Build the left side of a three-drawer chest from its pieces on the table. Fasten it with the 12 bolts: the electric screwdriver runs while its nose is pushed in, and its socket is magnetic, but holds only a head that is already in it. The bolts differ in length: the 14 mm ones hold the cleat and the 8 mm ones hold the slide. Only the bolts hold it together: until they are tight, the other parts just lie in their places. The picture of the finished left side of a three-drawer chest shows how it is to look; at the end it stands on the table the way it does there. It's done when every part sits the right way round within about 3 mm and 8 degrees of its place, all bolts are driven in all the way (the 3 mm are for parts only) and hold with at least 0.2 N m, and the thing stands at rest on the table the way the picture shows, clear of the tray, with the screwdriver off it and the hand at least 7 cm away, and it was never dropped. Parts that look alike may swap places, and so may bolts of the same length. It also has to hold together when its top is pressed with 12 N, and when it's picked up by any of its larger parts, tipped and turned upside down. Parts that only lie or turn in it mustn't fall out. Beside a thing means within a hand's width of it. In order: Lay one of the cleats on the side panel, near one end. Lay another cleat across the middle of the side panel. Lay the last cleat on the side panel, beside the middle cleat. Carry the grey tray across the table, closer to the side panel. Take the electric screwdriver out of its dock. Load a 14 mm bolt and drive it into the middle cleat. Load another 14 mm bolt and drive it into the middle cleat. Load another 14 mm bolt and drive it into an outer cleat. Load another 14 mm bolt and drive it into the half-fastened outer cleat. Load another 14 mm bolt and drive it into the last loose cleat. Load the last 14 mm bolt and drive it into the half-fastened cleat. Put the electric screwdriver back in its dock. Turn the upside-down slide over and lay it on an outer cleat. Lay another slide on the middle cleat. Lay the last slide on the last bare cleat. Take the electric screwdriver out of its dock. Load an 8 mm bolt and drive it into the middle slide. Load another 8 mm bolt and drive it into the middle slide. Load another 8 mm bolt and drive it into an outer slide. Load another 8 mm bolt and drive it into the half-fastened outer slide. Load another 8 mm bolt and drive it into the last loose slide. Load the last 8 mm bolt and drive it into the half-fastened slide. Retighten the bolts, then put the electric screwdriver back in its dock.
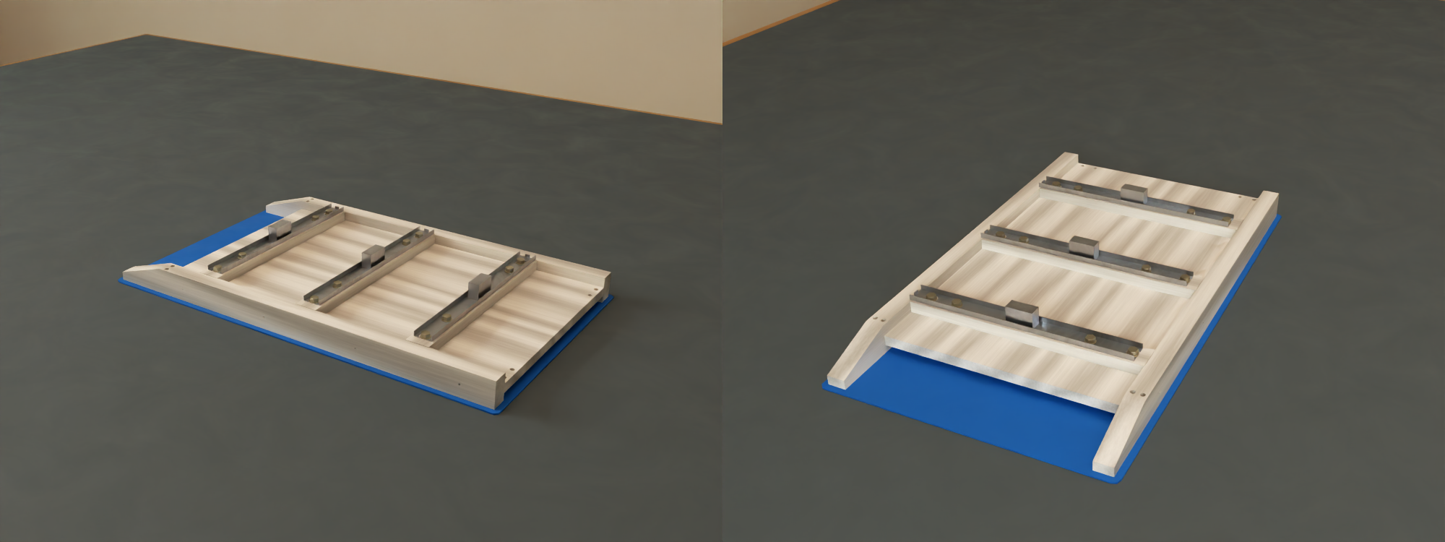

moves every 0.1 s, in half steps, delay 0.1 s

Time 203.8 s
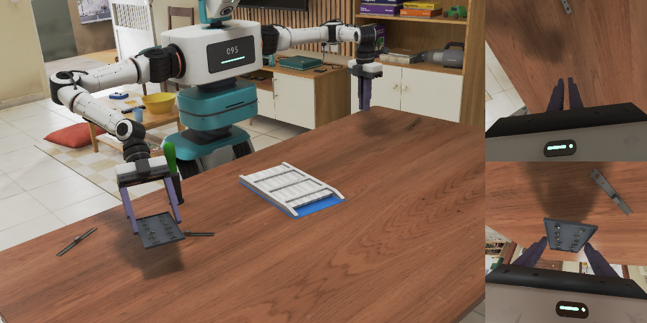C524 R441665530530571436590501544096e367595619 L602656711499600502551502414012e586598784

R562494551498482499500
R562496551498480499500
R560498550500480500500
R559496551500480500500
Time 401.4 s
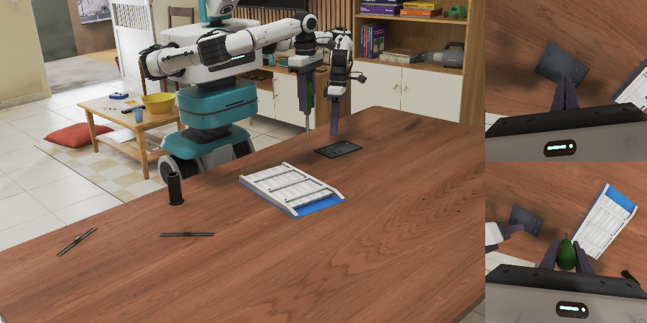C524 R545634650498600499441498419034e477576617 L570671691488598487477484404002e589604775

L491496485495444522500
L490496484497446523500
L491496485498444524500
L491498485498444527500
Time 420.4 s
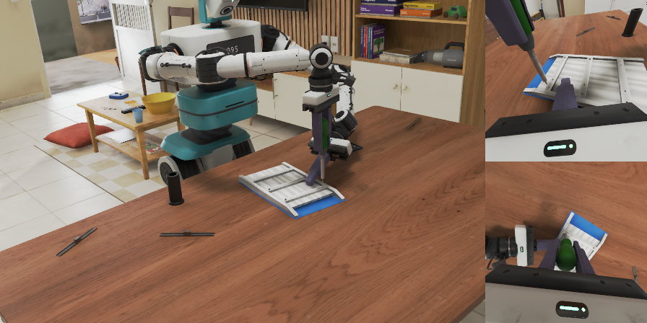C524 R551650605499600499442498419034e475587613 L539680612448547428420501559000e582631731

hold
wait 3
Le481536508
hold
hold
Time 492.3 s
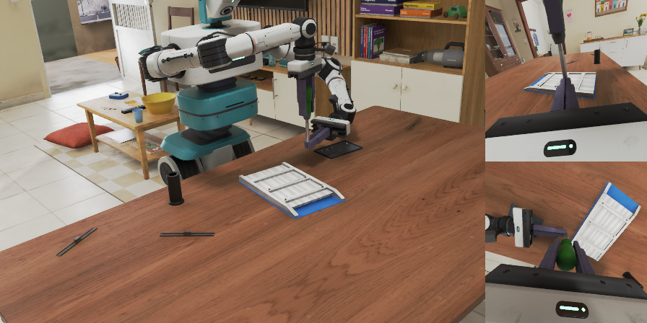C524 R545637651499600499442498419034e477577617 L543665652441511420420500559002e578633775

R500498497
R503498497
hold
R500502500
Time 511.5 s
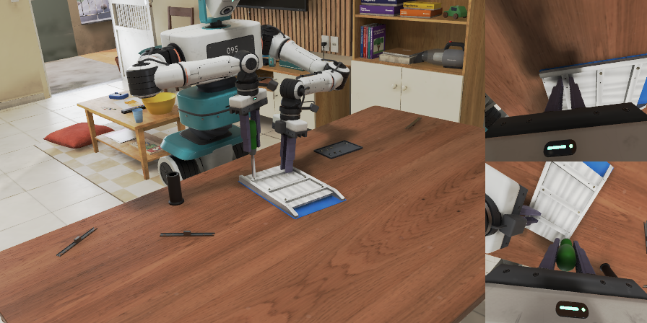C524 R499654624498600499442498419034e430588594 L525681641488599494551501414016e575623707

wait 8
R500500500
R500504500
R502508501
R502508501
R500504500
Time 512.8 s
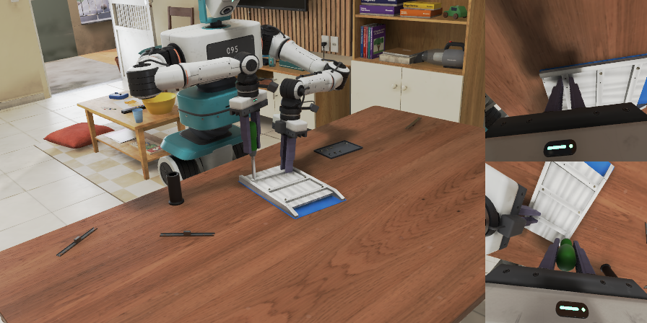C524 R500655624498600499442498419034e430588594 L525681641488599494551501414016e575623707

hold
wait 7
R500506500
hold
R500510500
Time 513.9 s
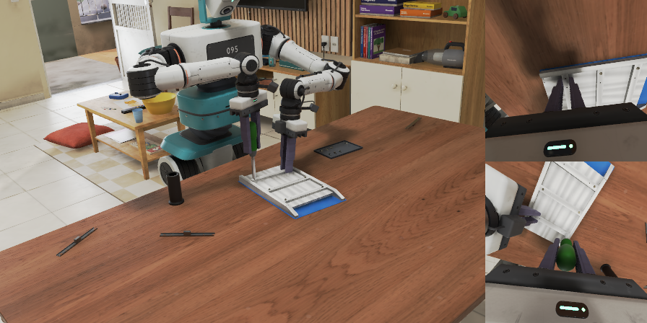C524 R500656624498600499442498419034e430589594 L525681641488599494551501414016e575623707

R500512500
hold
R500508503
hold
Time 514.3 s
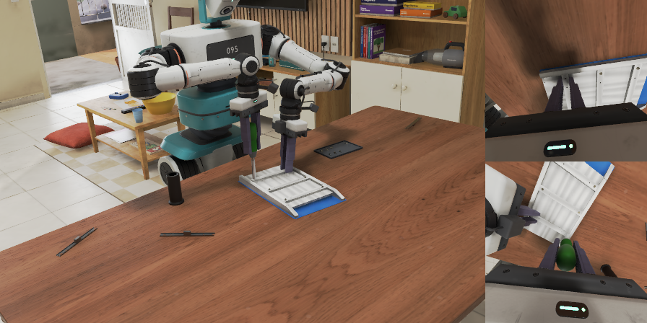C524 R500656624498600499442498419034e430589594 L525681641488599494551501414016e575623707

hold
R500508500
hold
hold
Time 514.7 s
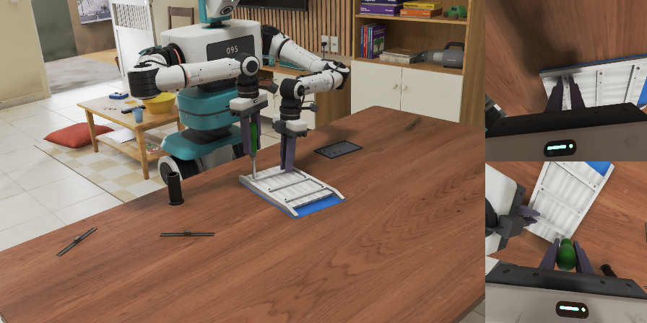C524 R500656624498600498442498419034e430589594 L525681641488599494551501414016e575623707

hold
R500508500
hold
hold
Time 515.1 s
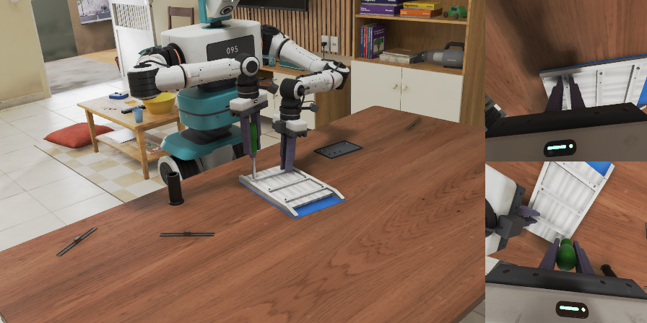C524 R500656624498600499442498419034e430589594 L525681641488599494551501414016e574623707

hold
R500508500
hold
hold
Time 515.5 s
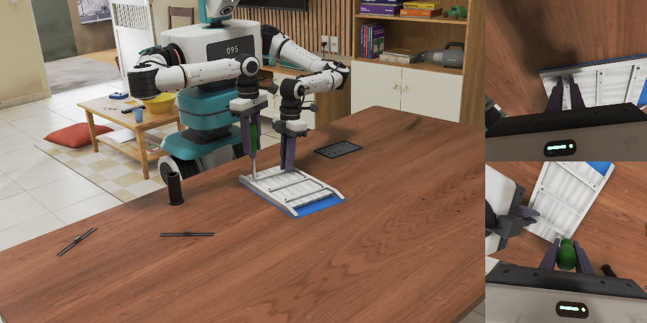C524 R500657624498600499442498419034e430589594 L525681641488599494551501414016e575623707

hold
hold
R502508501
hold
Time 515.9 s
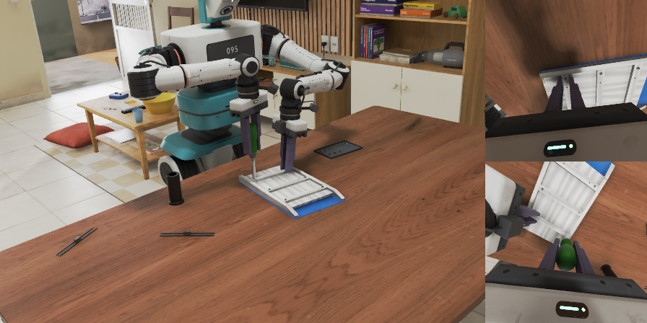C524 R500657624498600499442498419034e430589594 L525681641488599494551501414016e574623707

hold
hold
R500508500
hold
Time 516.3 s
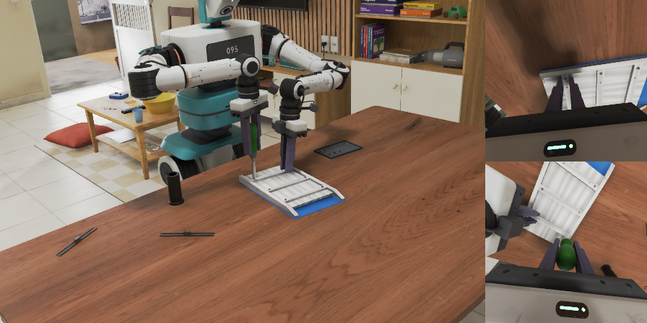C524 R500657624498600499442498419034e430589594 L525681641488599494551501414016e574623707

hold
hold
hold
R500508500
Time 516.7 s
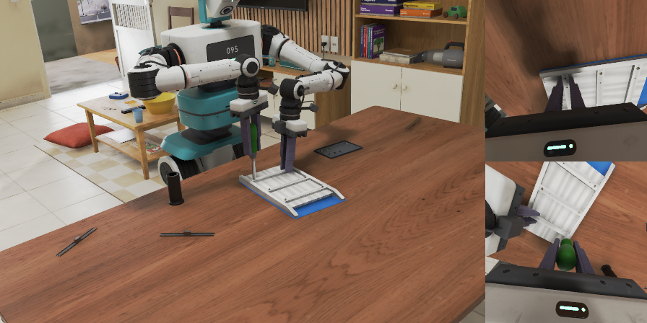C524 R500657624498600499442498419034e430589594 L525681641488599494551501414016e574623707

hold
hold
hold
hold
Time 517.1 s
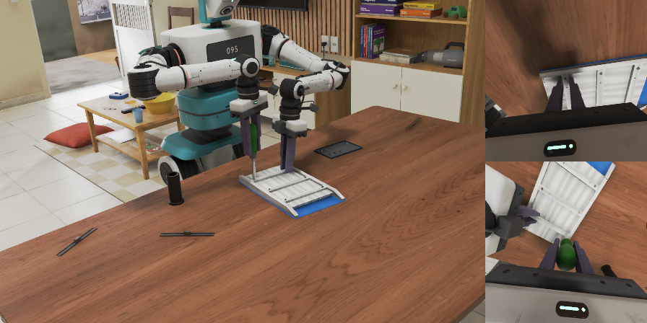C524 R500657624498600499442498419034e430589594 L525681641488599494551501414016e574623707

hold
hold
hold
hold
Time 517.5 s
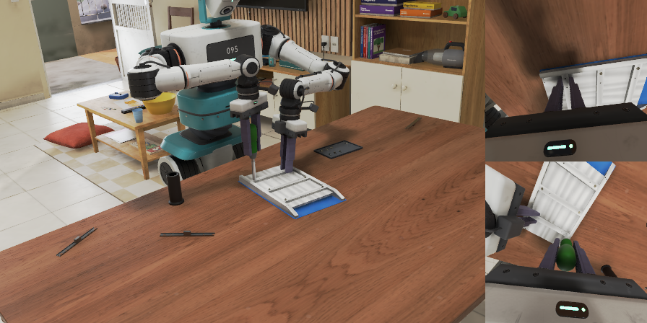C524 R500657624498600499442498419034e430589594 L525681641488599495551501414016e574623707

hold
R500508500
hold
hold
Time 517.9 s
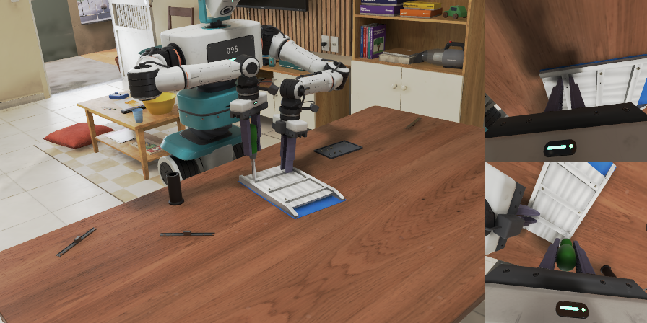C524 R500657624498600499442498418034e430589594 L525681641488599495551502414016e574623707

hold
hold
R502508501
hold
hold
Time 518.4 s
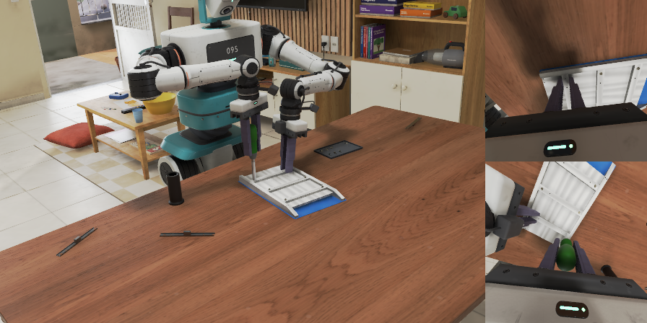C524 R500657624498600499442498419034e430590594 L525681641488599494551502414016e574623707

hold
hold
hold
hold
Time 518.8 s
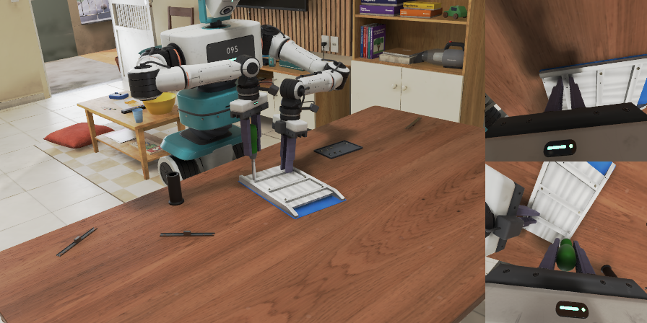C524 R500658624498600499442498419034e430590594 L525681641488599494551501414016e574623707

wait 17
R500506500
R500500500 L500500500501500498500
R499494502 L500502500503500497500
hold
hold
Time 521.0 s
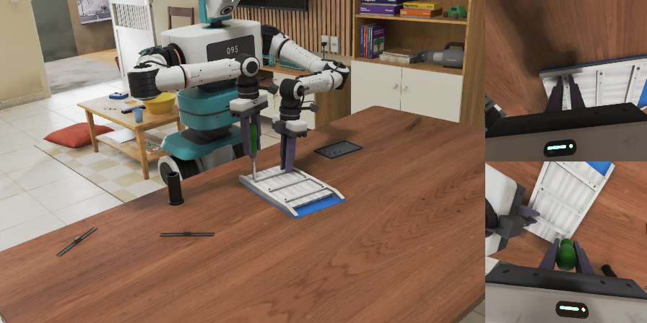C524 R500657624498600498442498419034e430589594 L525681641488599495551502414016e574623707

L500502500501500498500
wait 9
R500494500
R500490500
R502482501
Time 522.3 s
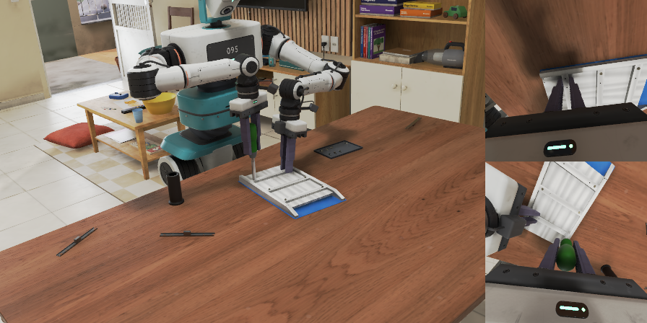C524 R500656624499600499442498419034e430589594 L525681641489599496551502414016e574622706

R502480501
R501484498
R501486498
hold
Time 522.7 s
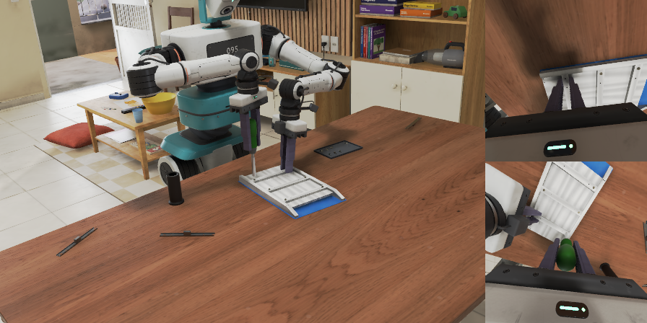C524 R500653624498600499442498419034e430588594 L525681641489599496551502414016e574622706

R500496500
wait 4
L502500501
L502500501501500498515
L502500501501500498514
hold
hold
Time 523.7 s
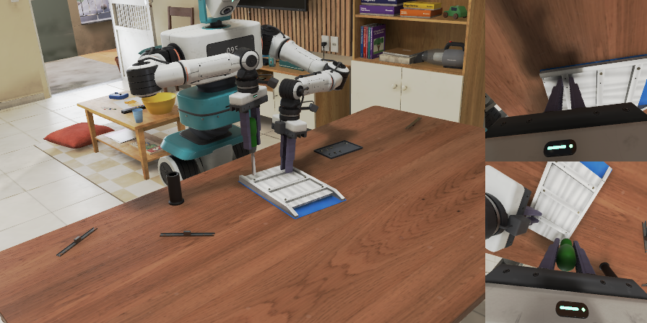C524 R500652624498600499442498419034e430587594 L525681641489599496551502414016e574622706

hold
hold
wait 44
L500498500
L500490500
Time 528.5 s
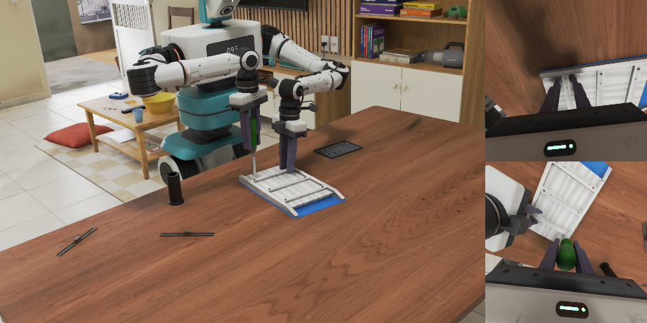C524 R500652624498600499442498419034e430587594 L525681641489599496551502414030e574622706

R500496500 L500478500
R500488500 L503458503500504500500
R503478500 L511450515501510498497
R510462503 L535468542505528497507
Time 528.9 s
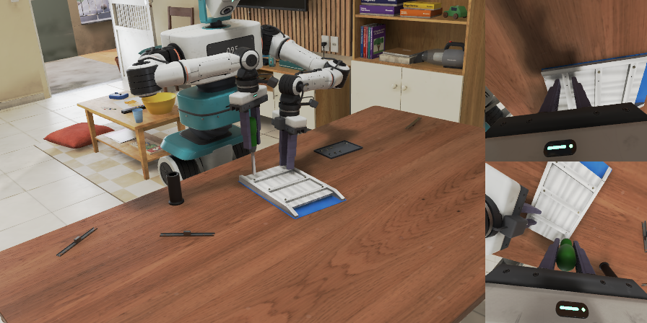C524 R500651624498600499442498419034e430587594 L525676641489599496550502413030e575620705

R522450511 L556490567510546498504
R543446523e549464512 L566496578513552497500
R564448532 L567494579513554497504e537478556
R573450537 L568496577514554499500
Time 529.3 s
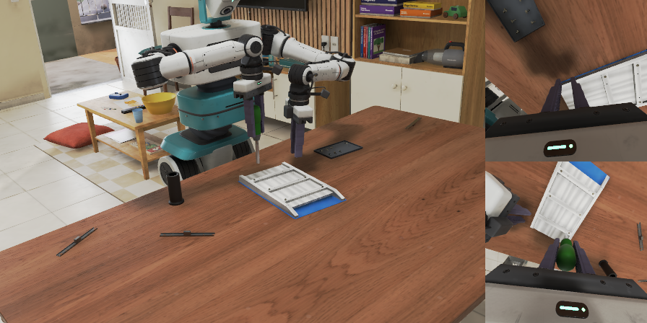C524 R505642627498600499442498419034e436582596 L536672654492600504523506403024e582616714

R576452537 L568498577513552500497
R575454538 L568502577513552503500
R570454537 L568504575515554504497e524476556
R561460533 L569504573515554504500
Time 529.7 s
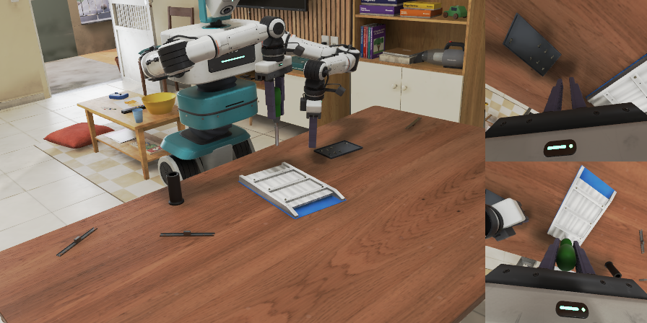C524 R521631635498600499442498419034e454575602 L551671671496599516482515403018e588612728

R549468525 L568500572513552506497e517472555
R534478515 L567498573515552507500
R519488508 L567496576516552508500e511472553
R509494502 L565496575517552511500
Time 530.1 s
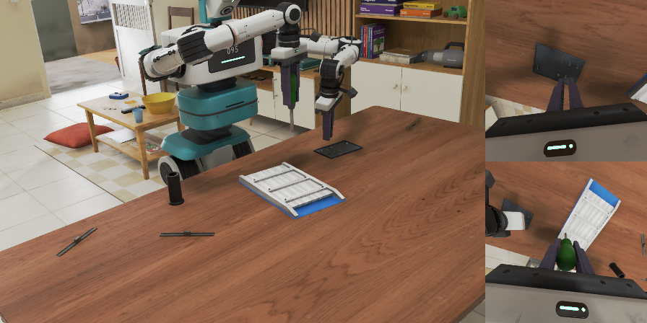C524 R532624641498600499442498419034e465571610 L566672687500596527445523420012e592607740

L560498568514548511497
L549510556512538510506
R500498500 L535518539511526506500
L517522520506514502500
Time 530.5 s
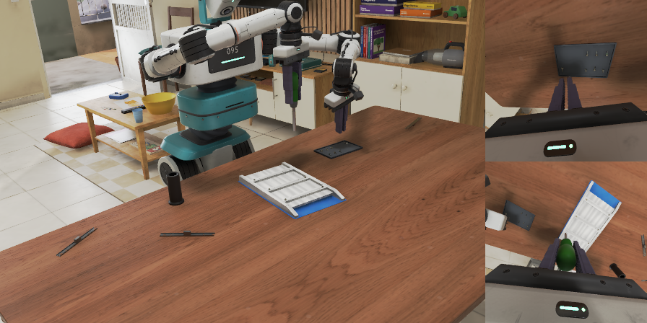C524 R534624641498600499442498419034e466571610 L579672702503593537419524446008e593604751

L506520505
L502512501
hold
hold
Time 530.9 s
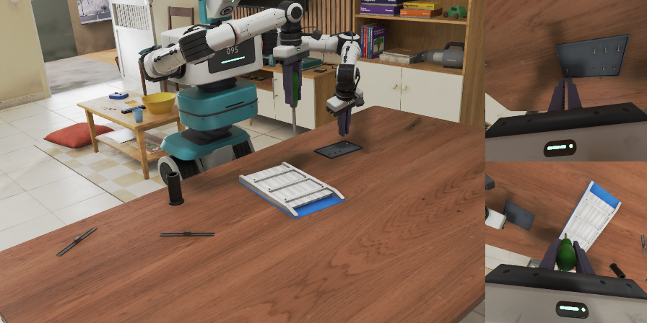C524 R534624641498600499442498419034e466571610 L581676704504592539416524452008e593605752

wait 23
L500500500500500500503
L500500500500500500503
L500500500500500500503
L500506500500500500503
L498512499500500500503
L499518502500500500496
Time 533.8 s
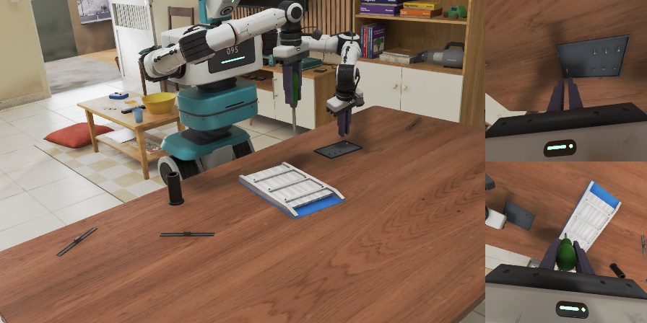C524 R534624641498600499442498419034e466571610 L581676704505592539416525452011e593605752

L499522502
L500520500
L500516500
L500512500
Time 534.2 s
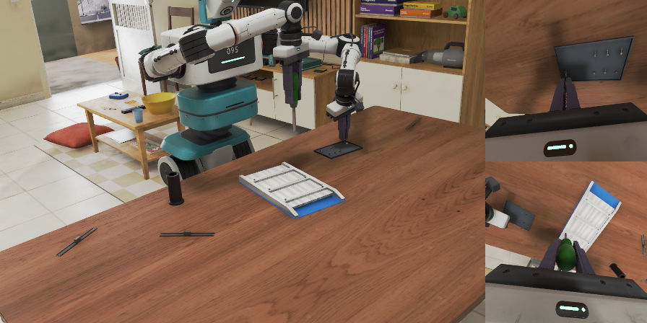C524 R534624641498600499442498419034e466571610 L581681704505592539416525452004e593607752

L500510500e500496500
L500508500
L500506500
hold
